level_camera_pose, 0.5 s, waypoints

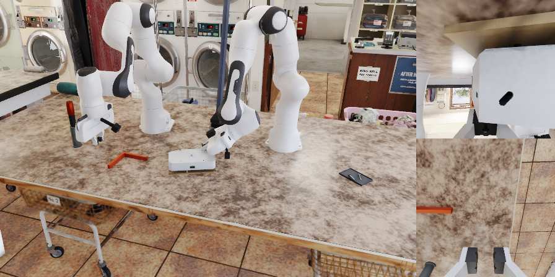R -441 606 1233, 0 100 0, -33 0 -95, 17. L -20 732 1413, -83 55 9, -11 0 -99, 4. Camera 808, 0 44 90, 100 0 0
R390652558500600500467500405017 L495683603417555509489500401004

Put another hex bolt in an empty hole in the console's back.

L495683604417555509490500401000
